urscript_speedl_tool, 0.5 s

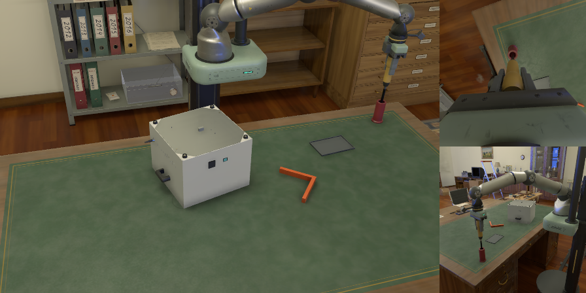R 689 827 1745, -1 100 1, 11 1 -99, 34. Base. Camera 1065, 1 57 82, 100 -2 0

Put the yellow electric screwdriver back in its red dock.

speedl(in_tool([0.000, 0.002, 0.116, 0.00, 0.00, 0.00]), a=5)
rq_move(199)
set_base([0.000, 0.000, 0.000])
